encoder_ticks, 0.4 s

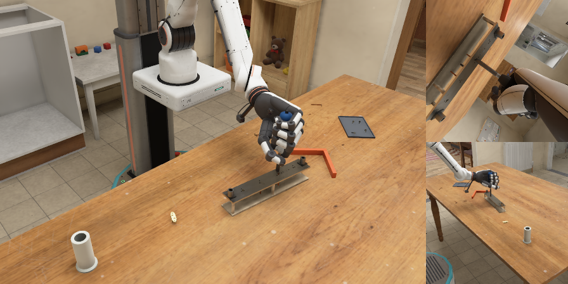R joints 11 25 122 30 -49 -90, 725 -231 162, 49 -85 -19, 83 52 -20, 0, tips 49 91 145, 29 59 91, 8 55 93, -14 49 87, -30 47 83. Torso joints 448. Base. Camera 1178 -887 717, -60 58 -55, 69 72 1
2170,2329,3436,2389,1489,1025,0,49,91,145,29,59,91,8,55,93,-14,49,87,-30,47,83,448,0,0,2048

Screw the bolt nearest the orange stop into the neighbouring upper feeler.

2169,2330,3441,2384,1492,1016,0,49,92,145,29,65,82,7,64,85,-14,57,78,-32,57,68,448,0,0,2048
